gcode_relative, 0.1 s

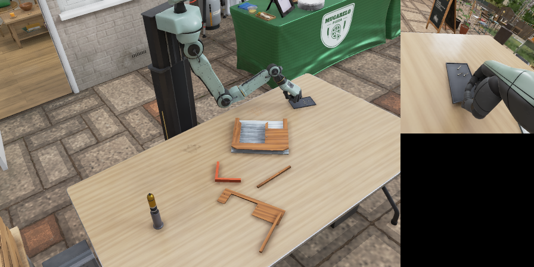R 453 474 27, -7 16 -98, 98 22 -4, 0, tips 22 47 128, 25 62 131, 8 53 86, -13 49 76. Base. Camera 1351 -1244 1331, -56 54 -63, 75 66 -10

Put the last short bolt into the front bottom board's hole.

G91 G1 X0.4 Y-0.9 Z6.2 A0.0 B0.0 C0.0 S0.1
